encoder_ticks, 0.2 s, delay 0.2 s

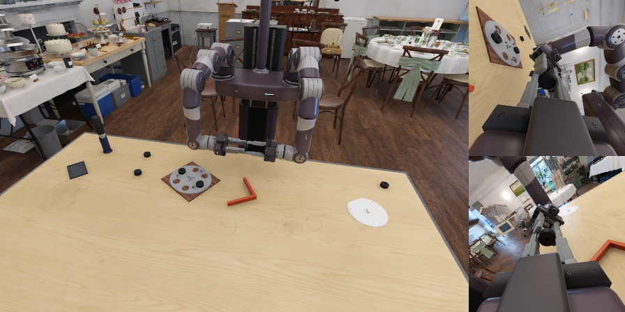R joints 8 87 4 90 -98 -90 19, 401 -12 170, -2 100 0, 94 2 -34, 35. L joints 8 74 33 70 -98 -91 64, 400 16 169, -1 -100 1, -49 1 87, 35. Torso joints 808. Base. Camera 1291 119 782, -79 -15 -59, -20 98 2
2136,3037,2093,3072,932,1026,2262,35,2142,2885,2423,2848,931,1015,2774,35,808,0,0,2048

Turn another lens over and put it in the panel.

2136,3036,2093,3073,933,1027,2262,27,2143,2885,2423,2849,929,1015,2775,49,808,0,0,2048
